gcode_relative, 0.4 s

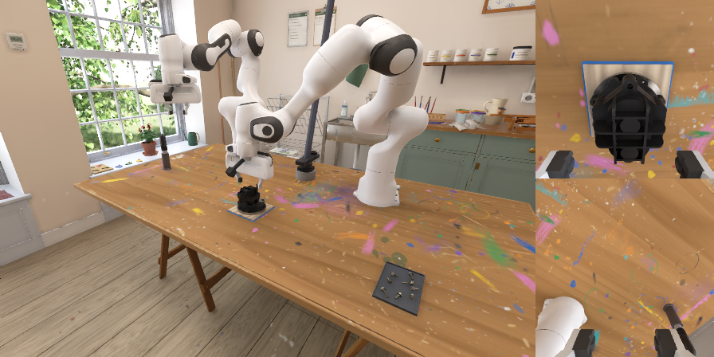R 432 -397 1111, 0 0 -100, 58 -82 0, 47. L 441 -21 883, 1 0 -100, -4 -100 0, 80. Camera 1137 532 1252, -77 -52 -37, -56 83 0

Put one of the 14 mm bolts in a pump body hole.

T2 G91 G1 X14.2 Y69.1 Z-2.2 A3.2 B-13.3 C10.1 S40.0
